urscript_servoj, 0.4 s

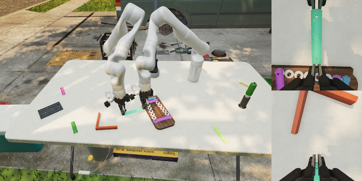R joints 42 47 45 100 -43 53 -43, 519 -196 63, -1 3 -100, -90 -43 0, 6. L joints 67 53 43 83 -41 58 -130, 457 -66 62, 1 -3 -100, -90 -43 0, 7. Camera 1208 -29 790, -78 -9 -62, -9 100 -3
servoj([0.7385, 0.8146, 0.7780, 1.7375, -0.7444, 0.9209, -0.7544]) # right
rq_move(237) # right
servoj([1.1750, 0.9275, 0.7456, 1.4529, -0.7116, 1.0134, -2.2770]) # left
rq_move(235) # left

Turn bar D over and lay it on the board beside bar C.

servoj([0.8696, 0.8649, 0.7907, 1.6352, -0.7581, 0.9768, -0.9334]) # right
rq_move(231) # right
servoj([1.0946, 0.8400, 0.7231, 1.6375, -0.7078, 0.9037, -2.1035]) # left
rq_move(230) # left
